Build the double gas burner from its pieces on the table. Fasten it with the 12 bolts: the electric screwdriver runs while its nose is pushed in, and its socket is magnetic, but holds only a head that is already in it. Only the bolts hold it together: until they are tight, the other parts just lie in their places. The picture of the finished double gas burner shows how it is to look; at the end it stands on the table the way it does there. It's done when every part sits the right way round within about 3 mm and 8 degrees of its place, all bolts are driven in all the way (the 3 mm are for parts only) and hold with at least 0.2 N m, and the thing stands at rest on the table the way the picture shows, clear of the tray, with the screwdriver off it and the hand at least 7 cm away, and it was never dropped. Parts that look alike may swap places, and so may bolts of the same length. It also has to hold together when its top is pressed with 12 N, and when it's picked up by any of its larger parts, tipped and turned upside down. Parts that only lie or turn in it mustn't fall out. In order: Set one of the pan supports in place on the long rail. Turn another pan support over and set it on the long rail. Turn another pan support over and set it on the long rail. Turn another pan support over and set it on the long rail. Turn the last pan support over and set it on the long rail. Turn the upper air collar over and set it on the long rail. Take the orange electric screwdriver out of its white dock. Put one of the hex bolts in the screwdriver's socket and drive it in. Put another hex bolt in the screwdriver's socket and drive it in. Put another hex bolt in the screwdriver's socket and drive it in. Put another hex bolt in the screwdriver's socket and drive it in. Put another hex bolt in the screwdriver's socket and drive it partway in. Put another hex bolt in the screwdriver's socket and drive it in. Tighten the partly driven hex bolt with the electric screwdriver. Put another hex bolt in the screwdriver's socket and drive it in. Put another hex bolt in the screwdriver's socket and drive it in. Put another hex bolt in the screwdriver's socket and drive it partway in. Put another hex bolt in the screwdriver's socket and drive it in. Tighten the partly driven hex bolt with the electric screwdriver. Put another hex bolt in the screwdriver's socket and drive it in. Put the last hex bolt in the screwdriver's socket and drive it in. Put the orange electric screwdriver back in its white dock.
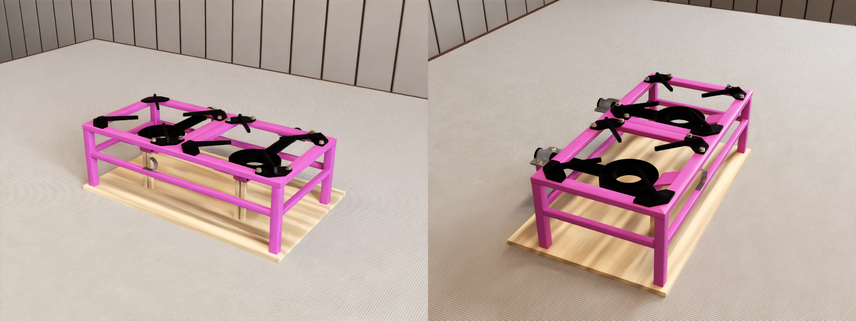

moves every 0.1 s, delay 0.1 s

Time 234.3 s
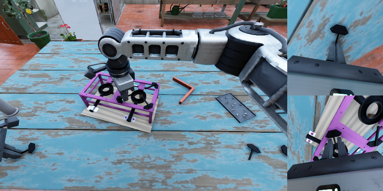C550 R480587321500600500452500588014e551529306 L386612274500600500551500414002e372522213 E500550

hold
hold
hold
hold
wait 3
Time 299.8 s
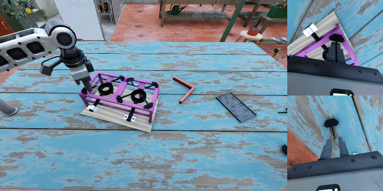C550 R639604275500600500532500595020e622493232 L443586331500600500451500587002e390535282 E500550

hold
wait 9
L500501500500500500514
L500501500500500500512
hold
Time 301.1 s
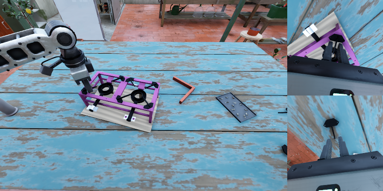C550 R639604275500600499532500595020e622493232 L443586331500600500451500587016e390535282 E500550

hold
hold
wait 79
R500502500
R500506499
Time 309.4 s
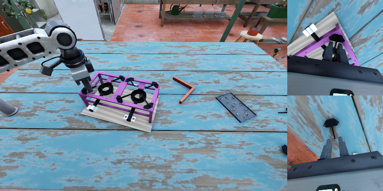C550 R639604275500600500532500595020e622493232 L443586331500600500451500587014e390535282 E500550

R499510499500501500500
R499514499
R500514499
R500511499
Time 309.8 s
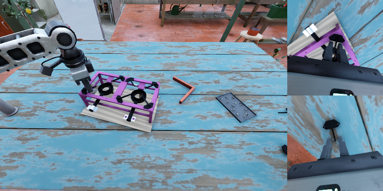C550 R639609275500600499533501595020e623496233 L443586331500600500451500587014e390535282 E500550

R500506500
hold
R500502500500500500480
hold
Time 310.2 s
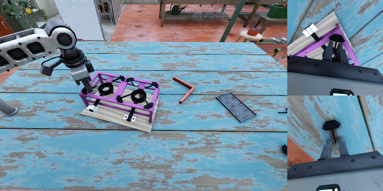C550 R639611274500600500533500595019e624498234 L443586331501600500451500587014e390535282 E500550

hold
hold
hold
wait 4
Re504506492
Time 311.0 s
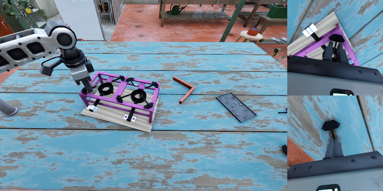C550 R639611275500600500533500595002e624498234 L443586331500600500451500587014e390535282 E500550

hold
hold
hold
hold
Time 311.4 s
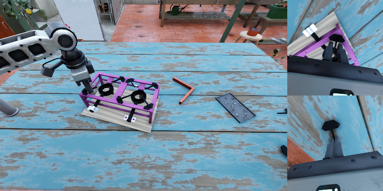C550 R639612275500600500533500594002e625500232 L443587331501600500451500587014e390535282 E500550

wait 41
R499499500 L501498500
R499496500 L501495500
R495490501500499502500 L503490499500497498500
R489484503500498504500 L507487498500494496506
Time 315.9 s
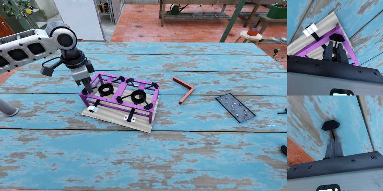C550 R639611274500600499533501594002e625500232 L443586331500600500451500587014e390535282 E500550

R481481507501496507500 L514486497499489492500
R473481511501494511500 L521486496498484488500
R462481515501492515500 L528487495497479484500
R454481519502491517500 L534489493495475481500
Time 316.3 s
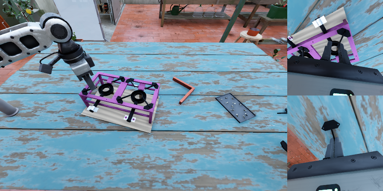C550 R631604277490600500527503596002e624497229 L449580330512599500438507578020e390535282 E500550

R450482519503490519500 L537489492493473479500
R449482518503490519500 L537488492491473479500
R449481518504490519500 L537488492488474479500
R449481518505491519500 L536488493486475478500
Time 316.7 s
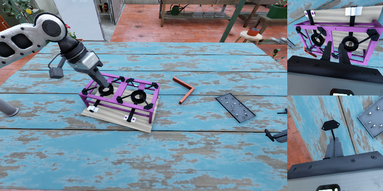C550 R611596285465593500512505599002e625501227 L464575327540592501420535548020e389538280 E500550

R450481518506491520500 L536488493484477478500
R450481519506492519500 L536488493483478478500
R449481519507492519500 L537487492481479479500
R449480518507492519500 L536487492479480479500
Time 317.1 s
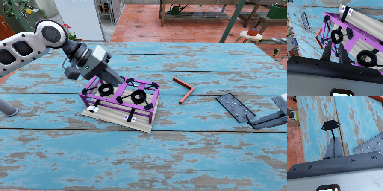C550 R589588293440580501498498600002e628510229 L480570324567574500426567508020e389543278 E500550

R450480518508493519500 L535487492478482478500e503512498
R451480518508494519500 L535487493476484478500
R452480518509494519500 L534486492475486479500
R453481519509495519500 L533486491474488479500
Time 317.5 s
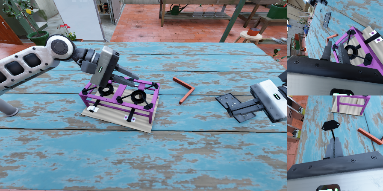C550 R567579300420560501490485598002e629522234 L495564321587550500453582466020e390548278 E500550

R453480520510496519500 L532486491474490478500
R453478520510496519500 L532485492474492479500
R453478520510497519500 L529486493475495481500
R454479520510498519500 L525488495478497483500
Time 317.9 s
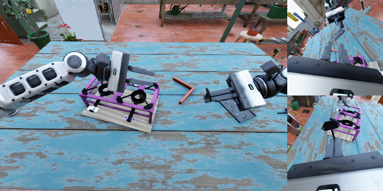C550 R547570309407536501489468594002e628538243 L509558317598521500485570430020e395558278 E500550

R458481517509498517500 L518492496484498487500
R463483514508499514500 L512494497489499492500
R473487511507500511500e483528514 L506497498494500495500
R483491507505500508500
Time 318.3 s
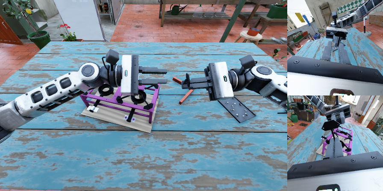C550 R528562316401511501495454589002e620554253 L517554315600501501500551414020e401566278 E500550

R491495503 L501500500
Re497506501
hold
hold
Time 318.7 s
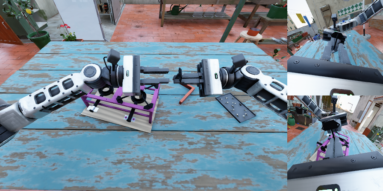C550 R523559318400504501499450586002e616560256 L518553315600499500501550413020e402567278 E500550

R500500500
hold
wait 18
L500500500500500502500
L501500500501499505500
